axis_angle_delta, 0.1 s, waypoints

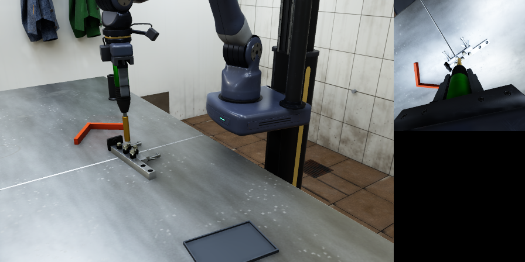R 533 226 957, -1 0 -100, 3 100 0, 36. Base. Camera 699 1122 1218, -35 -85 -39, -92 38 0

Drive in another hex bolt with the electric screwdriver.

position: 0.4 -0.1 0.1; rotation: -0.01 0.01 1.00 14.3; gripper: 0.0
base: 0.0 0.0 0.0
